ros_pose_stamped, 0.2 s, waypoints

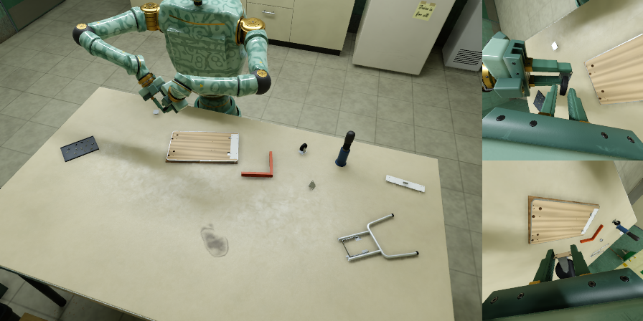R 461 -22 943, 17 63 -76, -67 64 38, 31. L 493 -1 981, -24 -55 -80, 35 72 -60, 21. Base. Camera 1393 590 1854, -62 -19 -76, -30 95 1
right_pose: {position: {x: 0.4609, y: -0.0223, z: 0.9431}, orientation: {x: -0.316, y: 0.883, z: 0.284, w: 0.198}}
right_gripper: {position: 0.0309}
left_pose: {position: {x: 0.4926, y: -0.0014, z: 0.9811}, orientation: {x: -0.211, y: -0.925, z: 0.311, w: 0.058}}
left_gripper: {position: 0.0208}
base: {forward: 0.0000, left: 0.0000, turn_left: 0.000}

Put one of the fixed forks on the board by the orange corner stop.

right_pose: {position: {x: 0.4609, y: -0.0223, z: 0.9432}, orientation: {x: -0.316, y: 0.883, z: 0.284, w: 0.198}}
right_gripper: {position: 0.0014}
left_pose: {position: {x: 0.4909, y: -0.0043, z: 0.9766}, orientation: {x: -0.210, y: -0.925, z: 0.312, w: 0.058}}
